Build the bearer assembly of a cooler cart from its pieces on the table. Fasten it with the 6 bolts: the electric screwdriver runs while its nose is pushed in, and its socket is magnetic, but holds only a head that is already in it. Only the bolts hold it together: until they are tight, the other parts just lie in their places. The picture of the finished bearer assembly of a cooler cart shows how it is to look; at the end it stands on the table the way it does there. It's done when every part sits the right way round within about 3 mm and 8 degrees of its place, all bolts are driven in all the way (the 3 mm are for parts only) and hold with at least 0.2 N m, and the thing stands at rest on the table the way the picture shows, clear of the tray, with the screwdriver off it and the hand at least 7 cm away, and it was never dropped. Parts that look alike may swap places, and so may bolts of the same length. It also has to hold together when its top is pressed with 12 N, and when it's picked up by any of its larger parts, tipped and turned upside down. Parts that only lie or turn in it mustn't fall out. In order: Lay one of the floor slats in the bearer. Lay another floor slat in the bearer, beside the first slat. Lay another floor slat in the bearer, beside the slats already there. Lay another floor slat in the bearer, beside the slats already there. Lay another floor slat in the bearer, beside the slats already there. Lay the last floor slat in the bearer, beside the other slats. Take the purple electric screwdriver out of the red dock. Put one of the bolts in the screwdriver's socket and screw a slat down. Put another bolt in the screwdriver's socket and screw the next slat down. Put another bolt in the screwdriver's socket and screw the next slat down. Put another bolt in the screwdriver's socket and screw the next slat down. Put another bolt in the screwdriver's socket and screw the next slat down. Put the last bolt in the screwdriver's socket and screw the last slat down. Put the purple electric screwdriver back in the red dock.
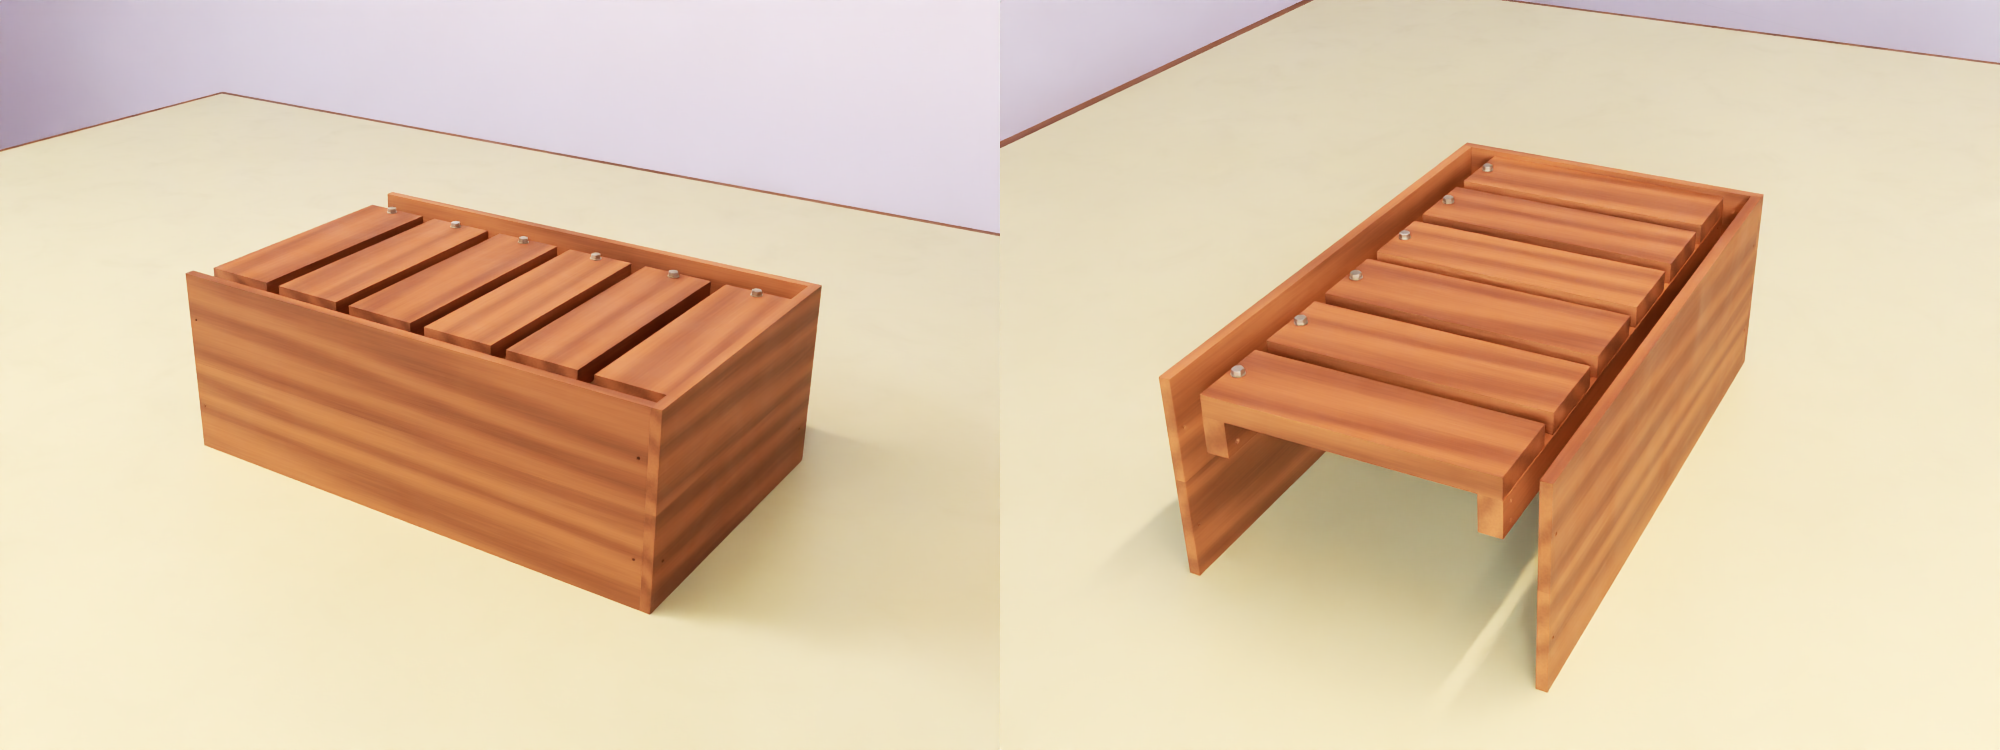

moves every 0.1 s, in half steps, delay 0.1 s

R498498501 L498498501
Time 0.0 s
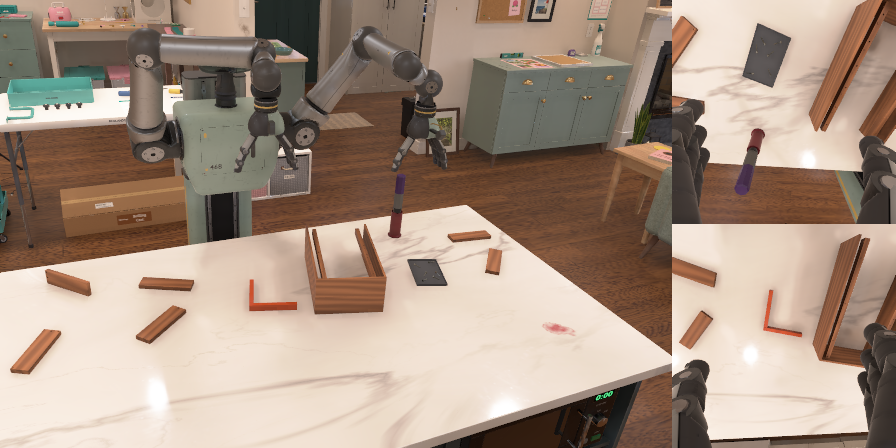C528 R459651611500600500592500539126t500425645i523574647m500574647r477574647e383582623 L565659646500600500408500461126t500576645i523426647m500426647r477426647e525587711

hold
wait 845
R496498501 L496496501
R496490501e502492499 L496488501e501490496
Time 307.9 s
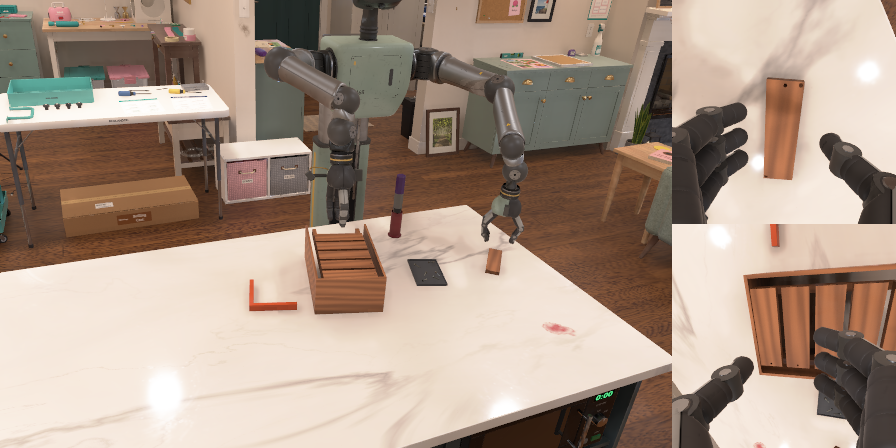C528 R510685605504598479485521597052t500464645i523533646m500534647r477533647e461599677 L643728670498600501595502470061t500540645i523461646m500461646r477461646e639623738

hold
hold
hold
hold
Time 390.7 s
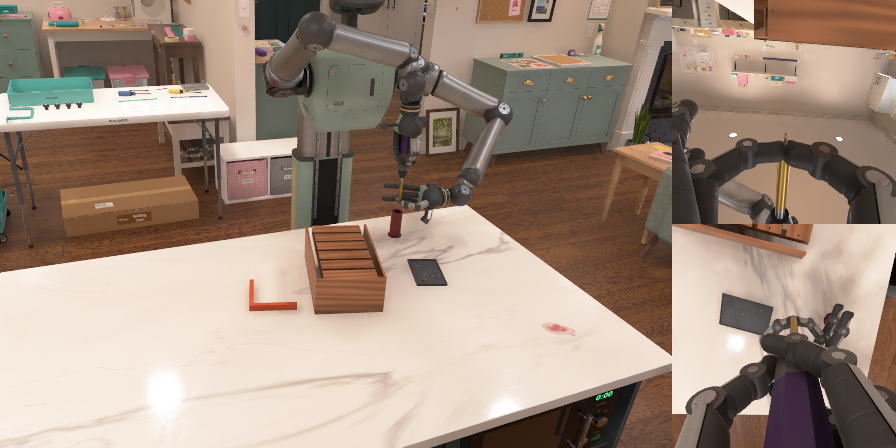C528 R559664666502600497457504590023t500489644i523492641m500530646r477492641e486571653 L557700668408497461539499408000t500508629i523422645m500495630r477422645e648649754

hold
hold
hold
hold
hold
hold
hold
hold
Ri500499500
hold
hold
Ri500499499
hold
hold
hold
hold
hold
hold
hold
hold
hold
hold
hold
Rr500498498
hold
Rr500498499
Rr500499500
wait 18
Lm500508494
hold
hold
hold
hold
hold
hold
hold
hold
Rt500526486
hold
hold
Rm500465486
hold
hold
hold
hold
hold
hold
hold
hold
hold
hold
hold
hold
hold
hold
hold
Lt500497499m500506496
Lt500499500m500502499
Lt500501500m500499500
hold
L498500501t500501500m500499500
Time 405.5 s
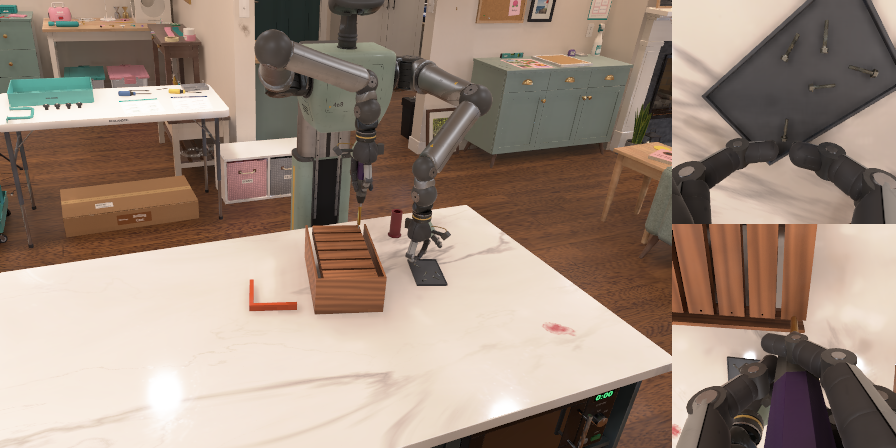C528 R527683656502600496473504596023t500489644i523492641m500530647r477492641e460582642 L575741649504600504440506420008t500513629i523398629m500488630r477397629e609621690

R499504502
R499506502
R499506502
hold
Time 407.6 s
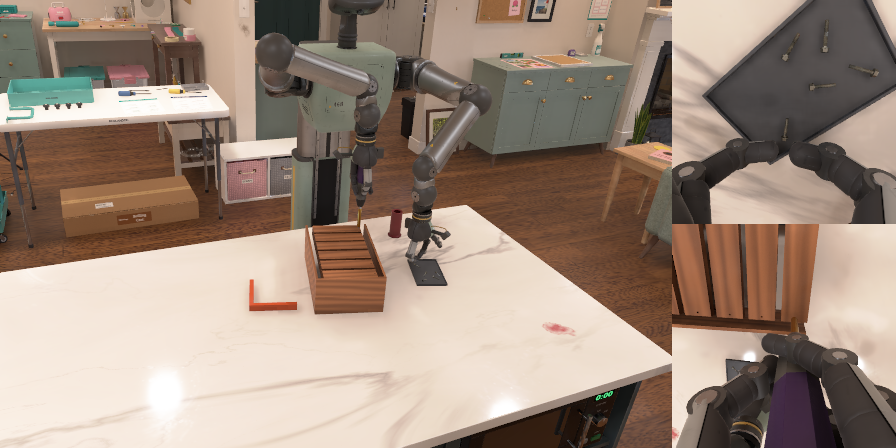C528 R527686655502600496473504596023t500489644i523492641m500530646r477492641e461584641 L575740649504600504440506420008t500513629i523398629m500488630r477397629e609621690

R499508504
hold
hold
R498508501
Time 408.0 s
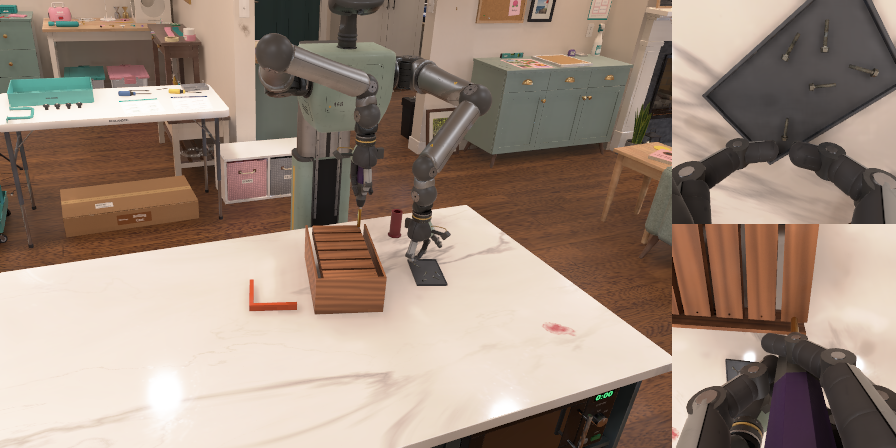C528 R527686656502600496473504596023t500489644i523492642m500530646r477492641e461584641 L575740649504600504440506420008t500513629i523398629m500488630r477397629e609621690

hold
R499510504
R499508504t500525486
hold
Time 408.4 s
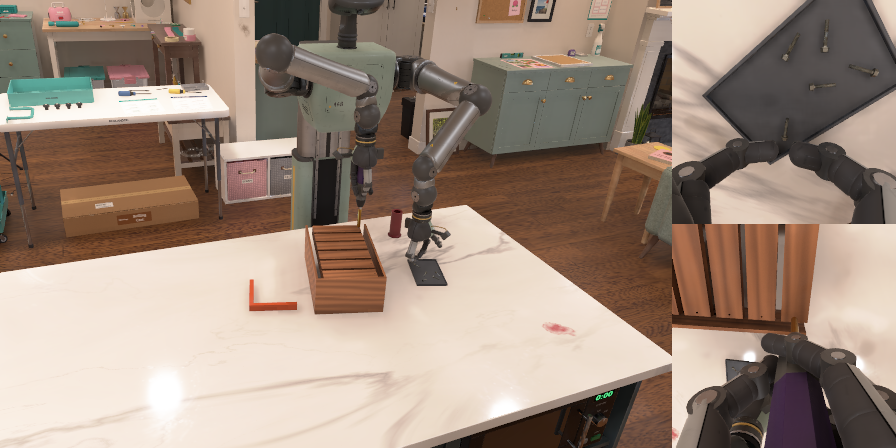C528 R527686656502600496473504596023t500489644i523492642m500530646r477492641e461584640 L575740649504600504440506420008t500513629i523398629m500488630r477397629e609621690

hold
R499510504
hold
R497508503
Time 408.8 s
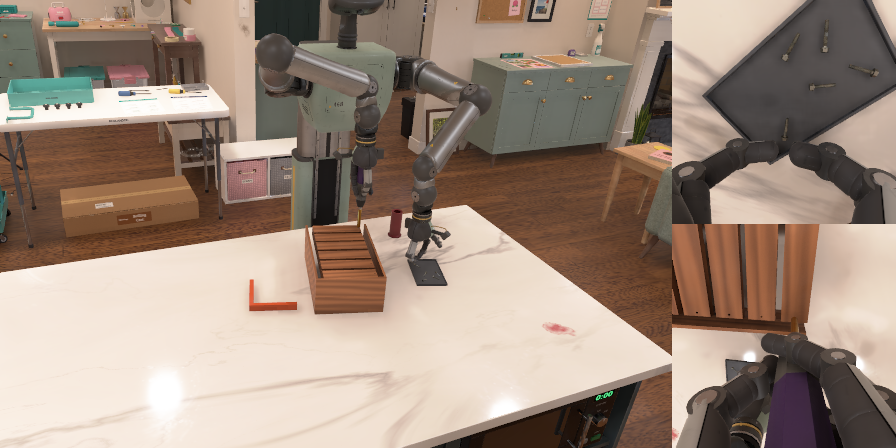C528 R527687656502600496473504596023t500489644i523492642m500530646r477492641e461584640 L575740649504600504440506420008t500513629i523398629m500488630r477397629e609621690

hold
hold
R499508502
R499510502
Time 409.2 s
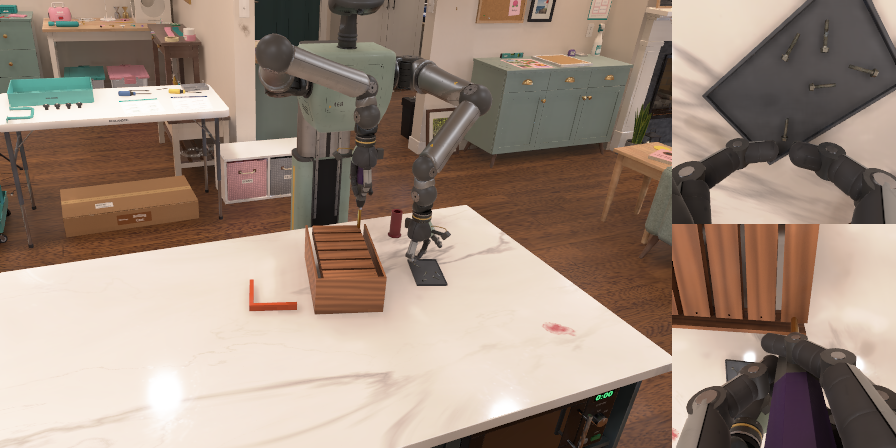C528 R527687656502600496473504596023t500489644i523492642m500530646r477492641e461584640 L575740649504600504440506420008t500513629i523398629m500488630r477397629e609621690

hold
hold
hold
Ri500499499
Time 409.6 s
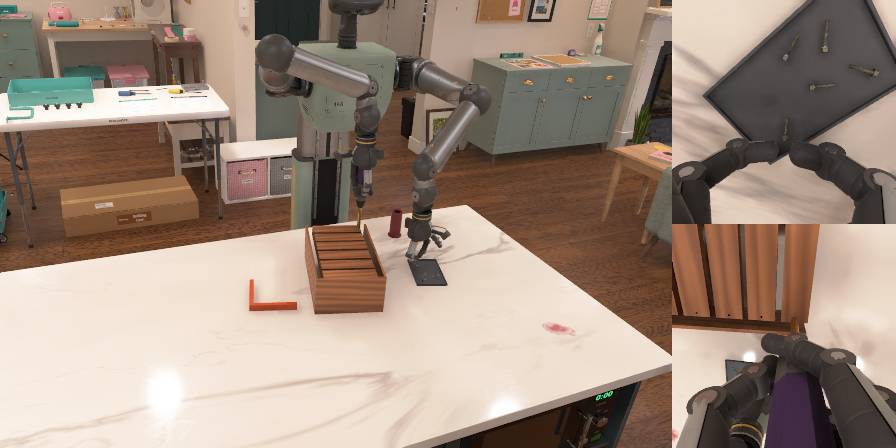C528 R527687655502600496473504596023t500489644i523492642m500530646r477492641e461584640 L575740649504600504440506420008t500513629i523398629m500488630r477397629e609621690

hold
hold
hold
R497510503
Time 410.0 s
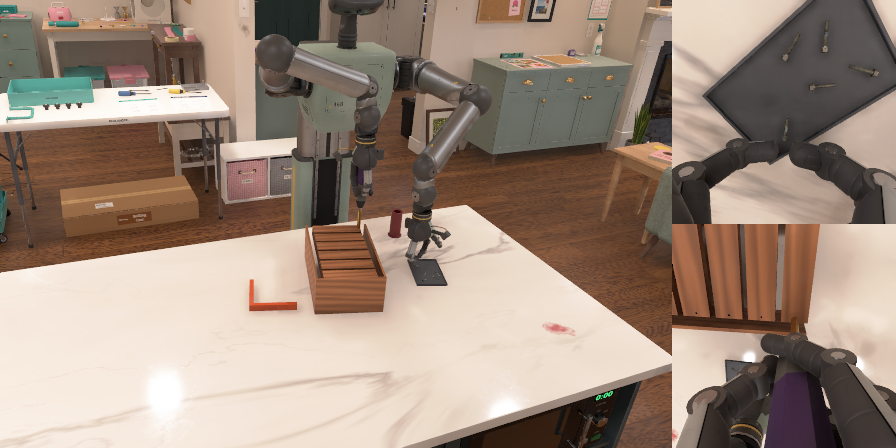C528 R527687655502600496473504596023t500489644i523492641m500530646r477492641e461585640 L575740649504600504440506420008t500513629i523398629m500488630r477397629e609621690

hold
hold
hold
Rr500499499
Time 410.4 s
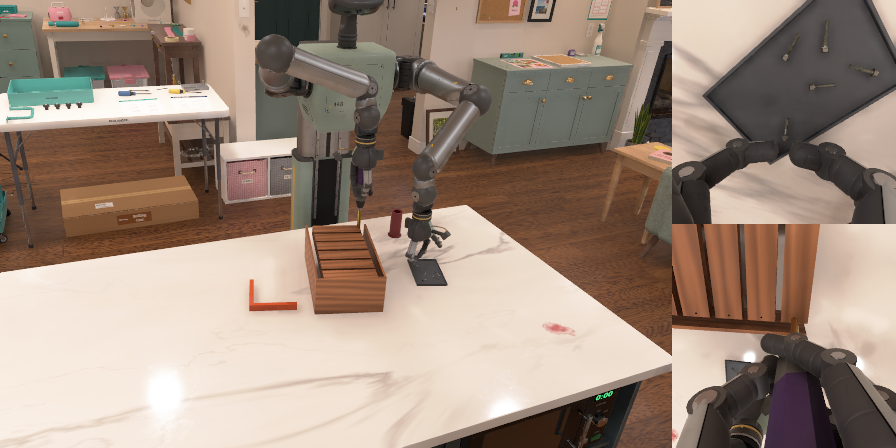C528 R527687655502600496473504596023t500489644i523492641m500530646r477492641e461585640 L575740649504600504440506420008t500513629i523398629m500488630r477397629e609621690

hold
hold
R499510504
hold
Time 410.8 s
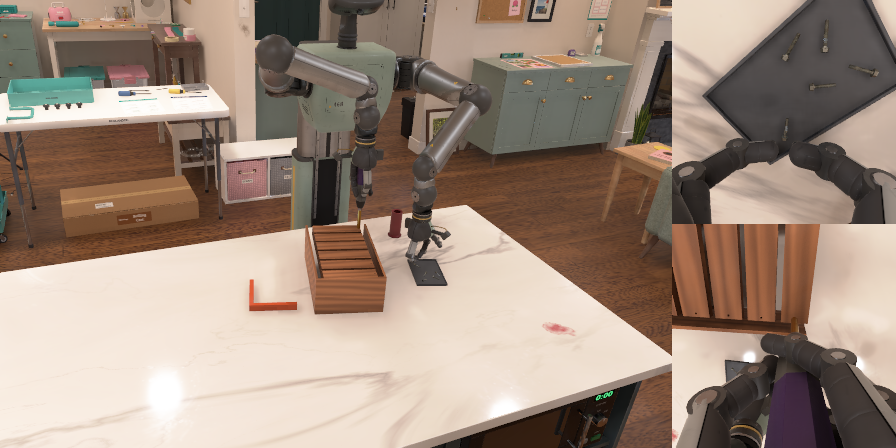C528 R527687655502600496473504596023t500489644i523492641m500530646r477492641e461585640 L575740649504600504440506420008t500513629i523398629m500488630r477397629e609621690

hold
hold
hold
hold
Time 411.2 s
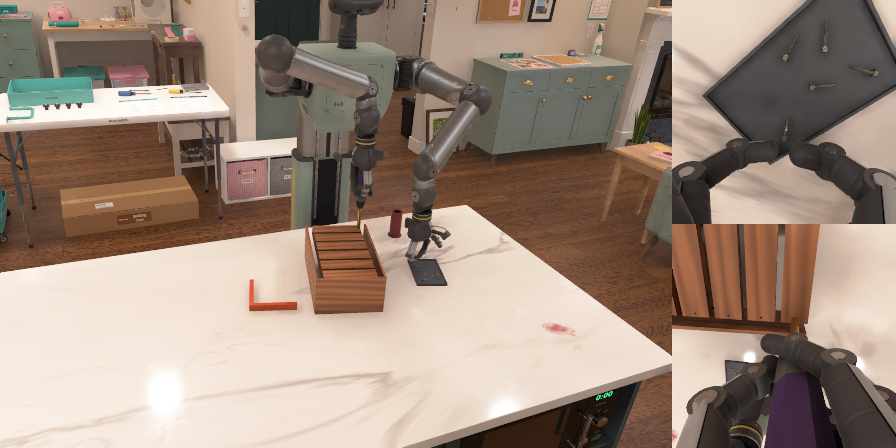C528 R527688655502600496473504596023t500489644i523491641m500530646r477492641e461585640 L575740649504600504440506420008t500513629i523398629m500488630r477397629e609621690

Ri500501501
Rr500500501
Rr500501501
Ri500499500
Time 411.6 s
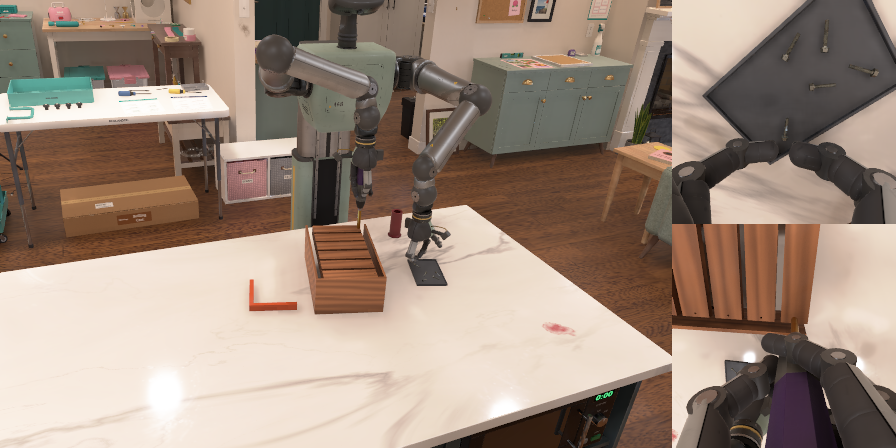C528 R527688656502600496473504596023t500489644i523492642m500530646r477492641e461585640 L575740649504600504440506420008t500513629i523398629m500488630r477397629e609621690

R498504501i500499499
R498500501
R499494502
R499486504
R499472504r500500499
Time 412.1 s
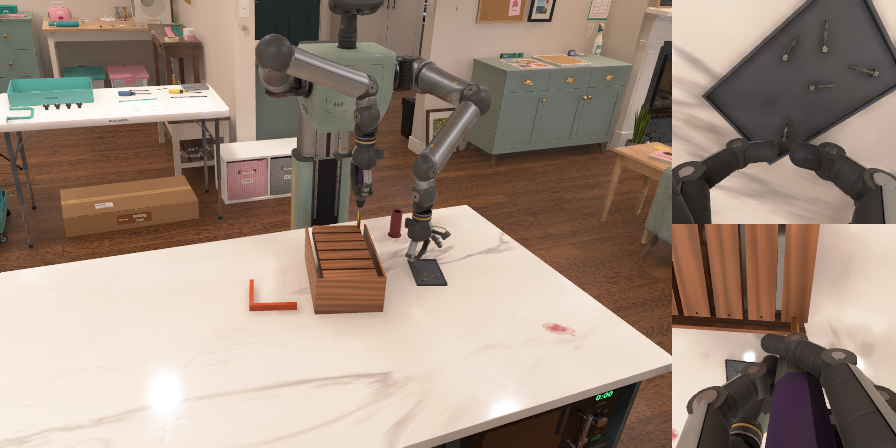C528 R527686655502600496473504596023t500489644i523492641m500530646r477492641e461584640 L575741649504600504440506420008t500513629i523398629m500488630r477397629e609621690

R501458502
R501456502
R499468504r500501501
R499482502
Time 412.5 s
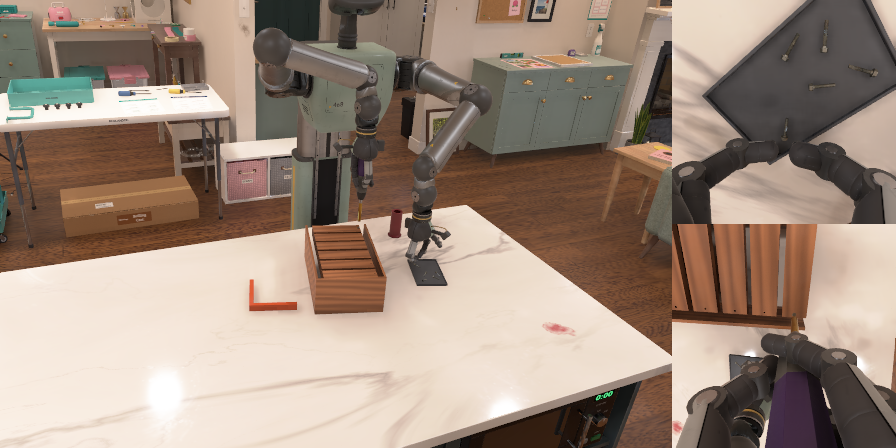C528 R527679655502600496473504596023t500489644i523492641m500530646r477491640e459581642 L575740649504600504440506420008t500513629i523398629m500488630r477397629e609621690

hold
hold
hold
hold
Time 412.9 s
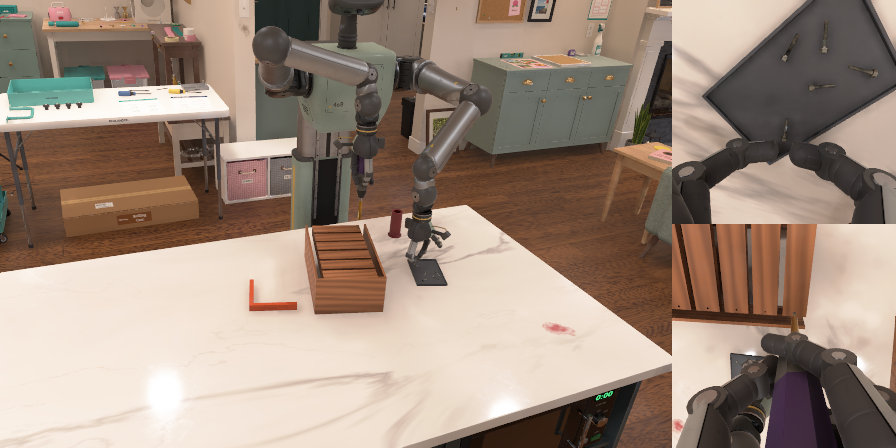C528 R527678655502600496473504596023t500489644i523492641m500530646r477492641e459580642 L575740649504600504440506420008t500513629i523398629m500488630r477397629e609621690

hold
hold
hold
hold
hold
hold
hold
hold
hold
Rr500499500
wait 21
Rr500499499
hold
hold
hold
hold
Rr500501500
hold
L499506502
L499514502500504500500
L499522502502506501500
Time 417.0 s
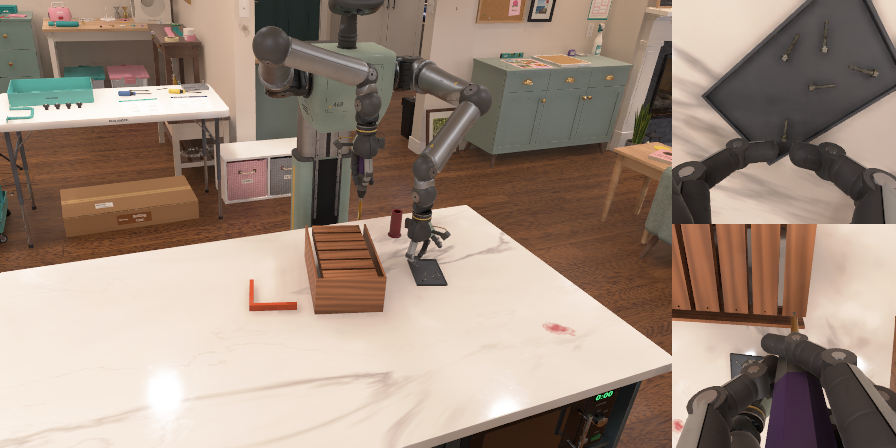C528 R527678655502600496473504596023t500489644i523492641m500530646r477492641e459580642 L575741649504600504440506420008t500513629i523398629m500488630r477397629e609622690

L499526502500506500500
L499520502500504500500
L499512502
L499504502
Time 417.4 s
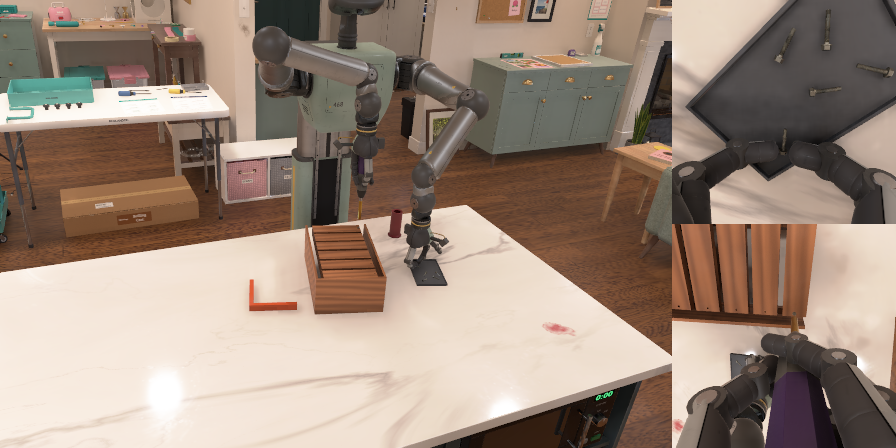C528 R527678655502600496473504596023t500489644i523492641m500530646r477492641e459580642 L575746649504600505437506423008t500513629i523398629m500488630r477397629e608625689

L499504504
L499504504
L499504504t500501501
hold
Lt500501502m500501500
Lt500497501m500504500
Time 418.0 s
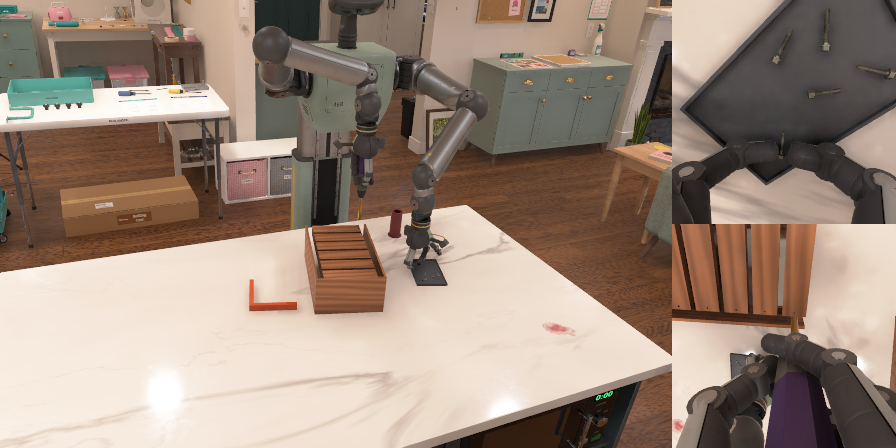C528 R527678655502600496473504596023t500489644i523492641m500530646r477492641e459580642 L574747649504600504437506423007t500512628i523398629m500488630r477397629e608626689

Lt500496501m500505500
Lm500505500
Lt500497501m500505500
L500504506t500497501
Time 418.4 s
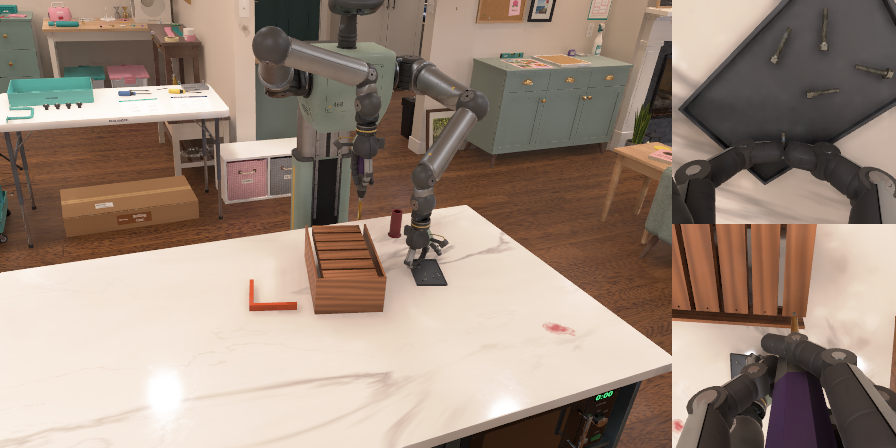C528 R527678655502600496473504596023t500489644i523492641m500530646r477492641e459580642 L574747649504600504437505423000t500509628i523398629m500493631r477397629e608626689

Lt500499501m500501500
Lt500499500i500501501m500503498r500501501
Lt500498498i500505504m500505496r500503503
Li500506505r500505504
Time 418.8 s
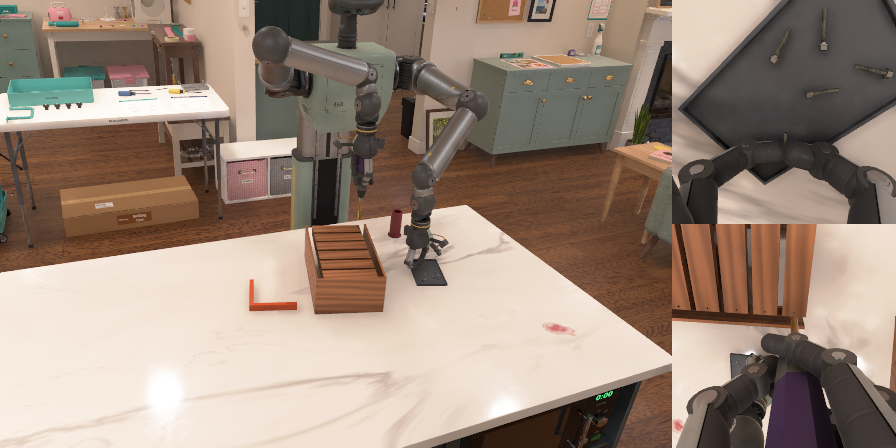C528 R527678655502600496473504596023t500489644i523492641m500530646r477492641e459580642 L574747649504600504437505423000t500509629i523398630m500494631r477398630e608626689

Lt500497498i500506505m500506497r500506505
Lt500496498i500506505m500507497r500506505
Li500507505r500506505
Lt500497499i500507505m500505498r500506505
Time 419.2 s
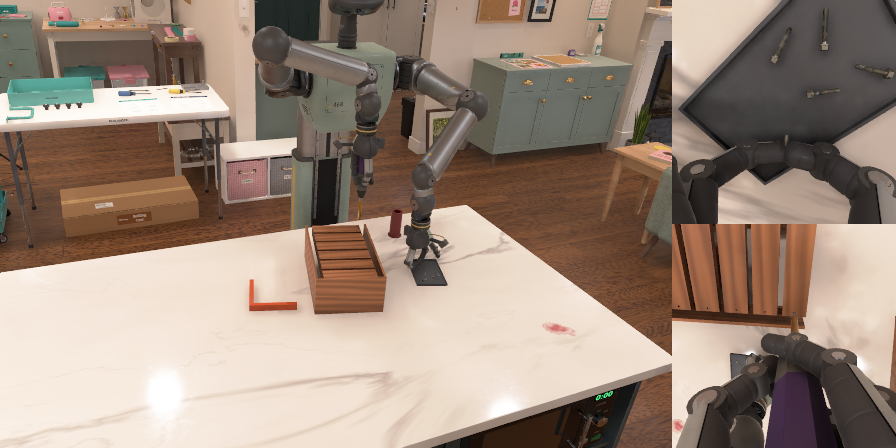C528 R527678655502600496473504596023t500489644i523492641m500530646r477492641e459580642 L574747649504600504437505423000t500509628i523405636m500495630r477404635e607626689

Li500506504m500504498r500502502
Rr500501501 Lr500499499
hold
Li500501500
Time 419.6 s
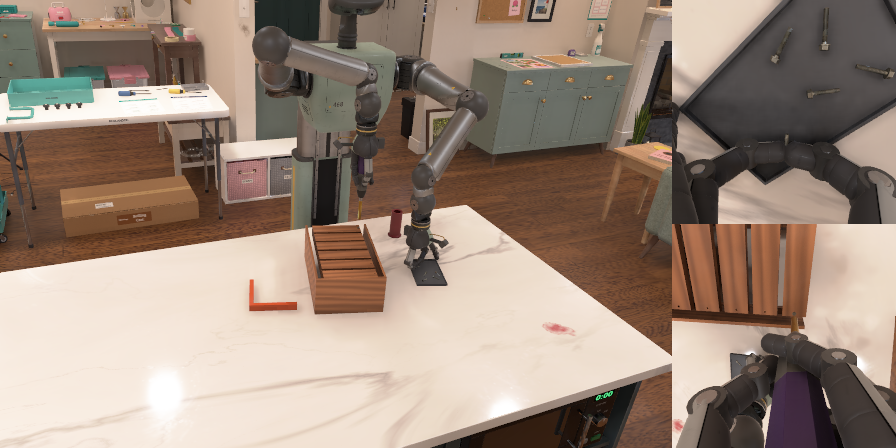C528 R527678655502600496473504596023t500489644i523492641m500530646r477492641e459580642 L574747649504600504437506423000t500509628i523411640m500495630r477408638e607626689

hold
L500504506501502498500r500496497
hold
hold
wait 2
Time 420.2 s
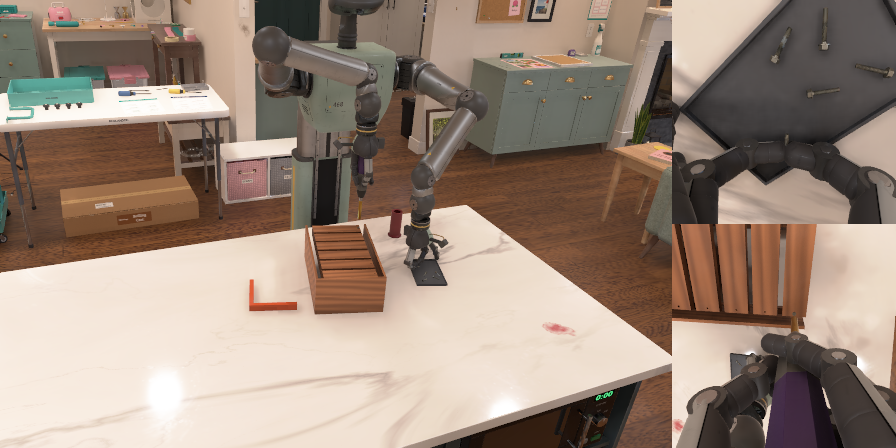C528 R527678655502600496473504596023t500489644i523492642m500530646r477492641e459580642 L574747649505600504437506423000t500509628i523411639m500495630r477408638e607626689

Rr500500499
Ri500500501
hold
Ri500499500r500501501
Ri500499499
Lm500504499
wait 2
L501502504
L500500506
L498490506
L498478506500498500500
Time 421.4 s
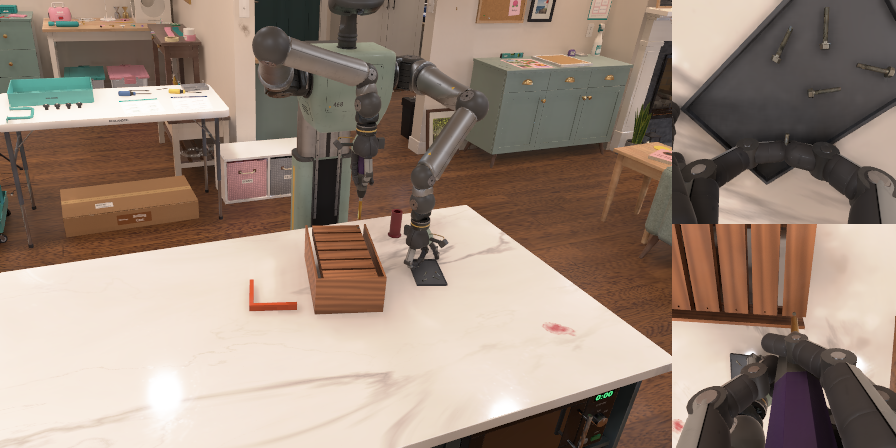C528 R527678655502600496473504596023t500489644i523492641m500530646r477492641e459580642 L574747649505600504436506423000t500509629i523412639m500495631r477408638e607625689

L498464506498494508500t500496497
L498456512495488517500
R508492507 L498452520488478532500
R522488511 L498450527487468544500
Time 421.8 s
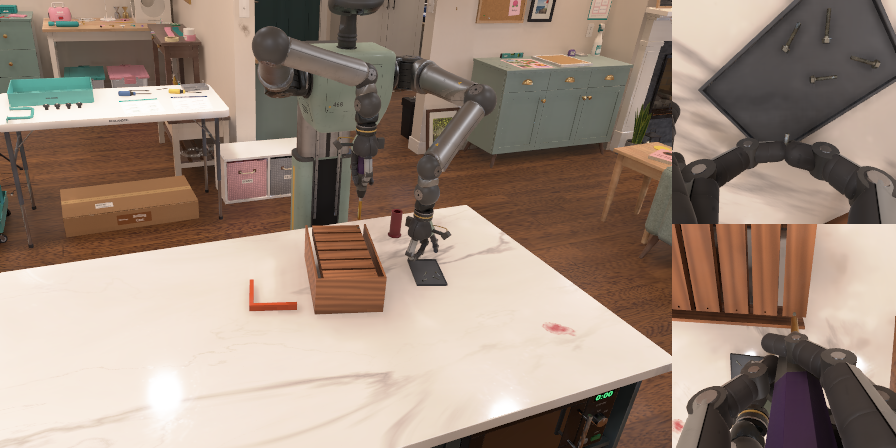C528 R527678655502600496473504596023t500489644i523492641m500530646r477492641e459580642 L573739651496600501442498419000t500509629i523412639m500495631r477408638e614622692

R543480517 L497454530488462555500
R561472525i500499499e561482514 L492458533487460563500
R579462528 L492458535490460568500i500502501m500505497r500499499
R589456531 L494458534496460570500t500495497i500504502r500501500
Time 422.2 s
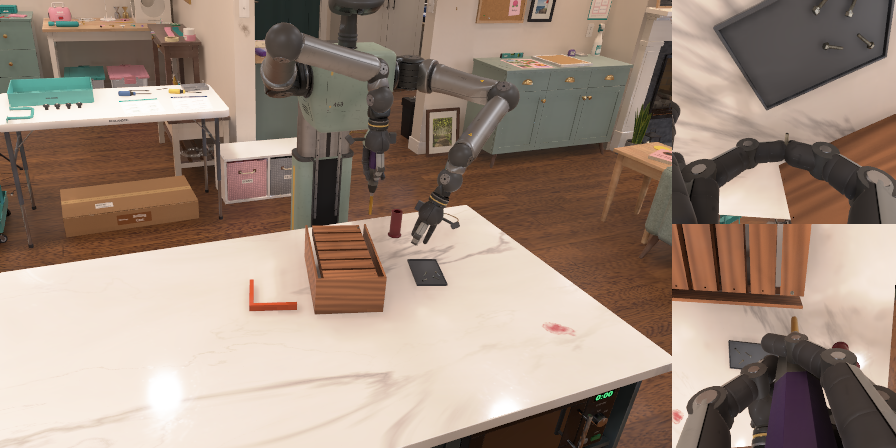C528 R538674659502600496473504596023t500489644i523492641m500530646r477492641e467578644 L571729656458589485473472408000t500509629i523412639m500495631r477407638e638624716

R583458529 L492458533499464573500t500494496i500505503m500507496
R570464523 L490460534501468573500i500505503r500501500e531548605
R547476516498500499500 L488462534505474575500i500505503
R527484508 L486462533509476576500i500505503
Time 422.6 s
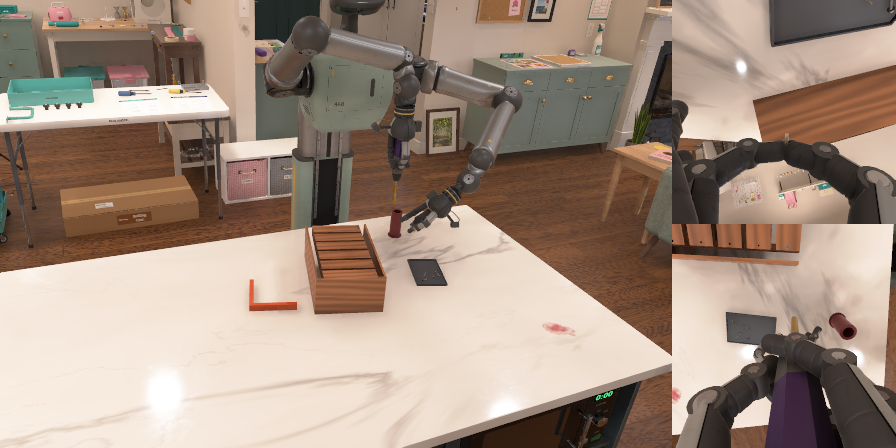C528 R555666665501600496473504596023t500489644i523492641m500530646r477492641e483574650 L570719663424557469514469406000t500509629i523417642m500495631r477414642e649634742

R511490503 L484464531511482574500i500504502r500497498
L481466530510486572500
L475472522509490559500
L469480512506496543500
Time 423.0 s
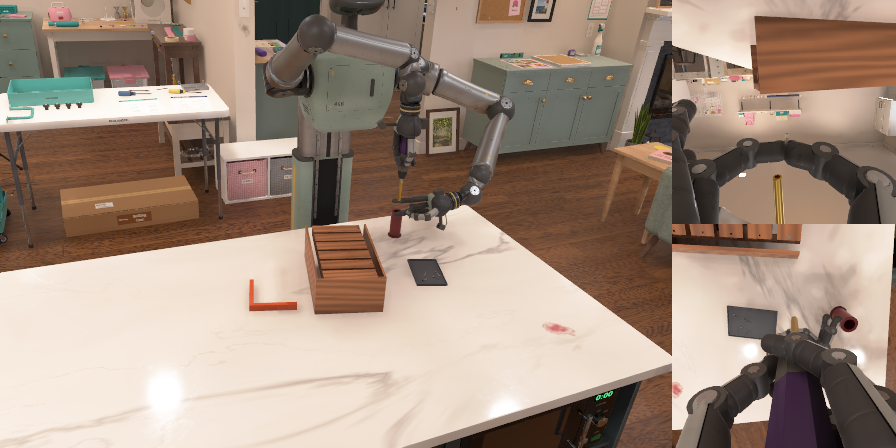C528 R558665665502600495473505596023t500489644i523492641m500530646r477492641e487573652 L566711669409515461538491408000t500509629i523421645m500495631r477415642e649645755

L461486499502498528500i500501500
L461494490500498513500
L467498490m500506497
L479500494
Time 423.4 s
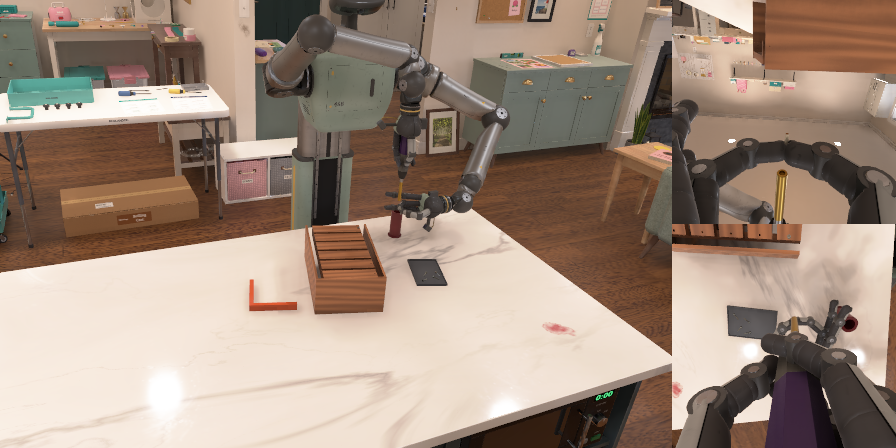C528 R558665665502600495473505596023t500489644i523492641m500530646r477492641e487573652 L559708668408500460540499408000t500509629i523423645m500495631r477415642e646654755

R497496503 L488498498
hold
L498500501500500500500
L498500501
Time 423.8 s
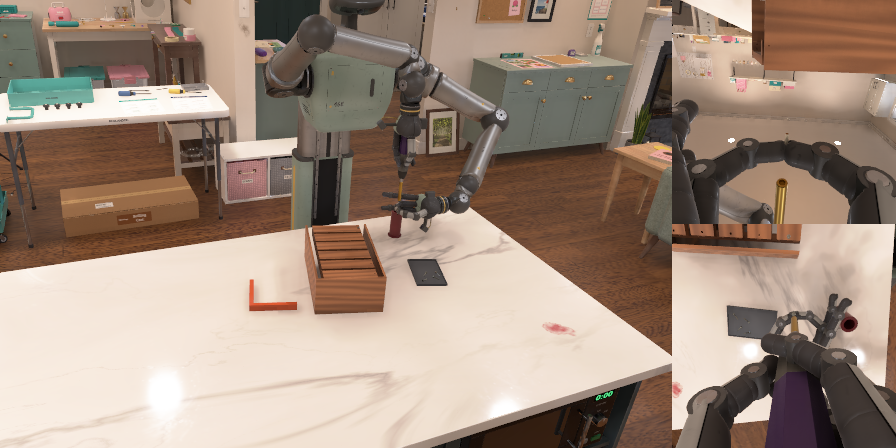C528 R558665665502600495473505596023t500489644i523492641m500530646r477492641e487573652 L557708668408500460540499408000t500509629i523423645m500495631r477415642e645655754

Rm500464485
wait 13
Ri500500501 Lt500494495
hold
Lm500506498
Ri500499499
Lm500505498
Lt500496497i500496499m500503499r500495497
Li500493497r500494496
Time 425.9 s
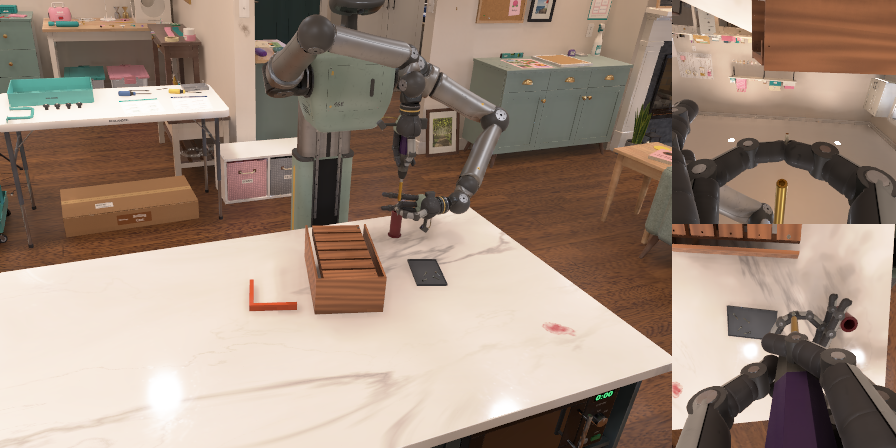C528 R558665665502600495473505596023t500489644i523492642m500530646r477492641e487573652 L557708668408500460540500408000t500509629i523423645m500495631r477414642e645655754

Li500493496r500493495
Li500494497
Lr500495497
Li500497498
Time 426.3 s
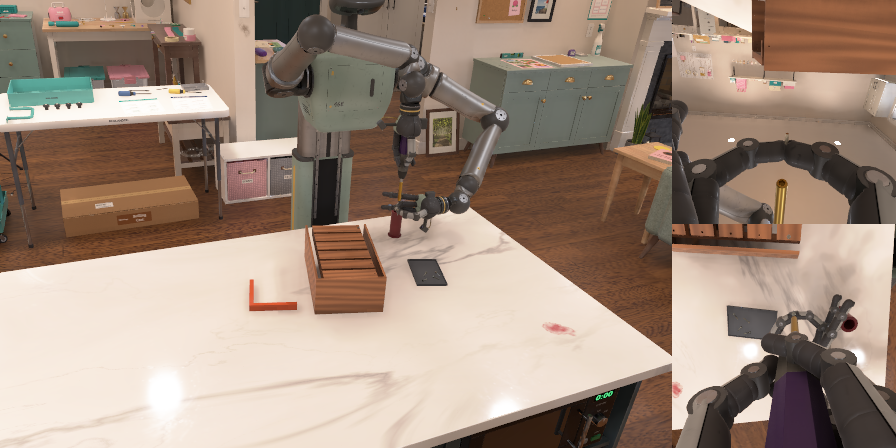C528 R558665665502600495473505596023t500489644i523492641m500530646r477492641e487573652 L557708668408500460540500408000t500509629i523414641m500495631r477410639e645655754

hold
Li500499499
Lr500501500
Li500499500
Lr500503502
Lr500504502
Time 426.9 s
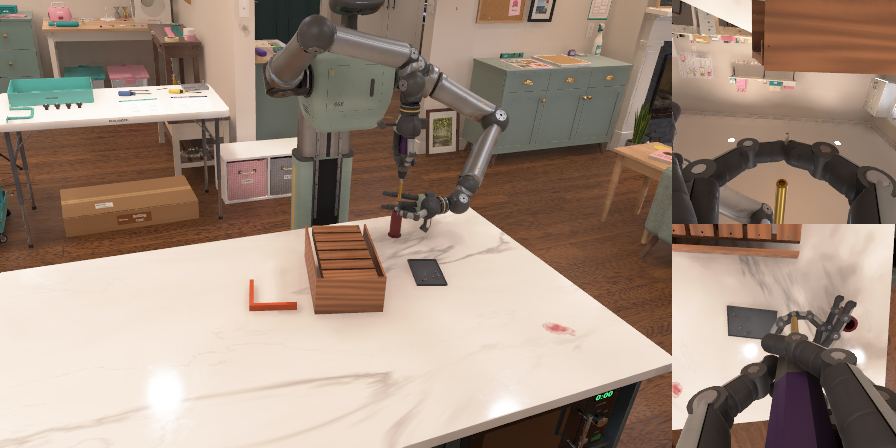C528 R558665665502600495473505596023t500489644i523492641m500530646r477492641e487573652 L557708668408500460540500408000t500509629i523411639m500495631r477408637e645655754

hold
hold
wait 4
R498496501500502500500e501494504
R496496501500518500500e500482513 L498492501
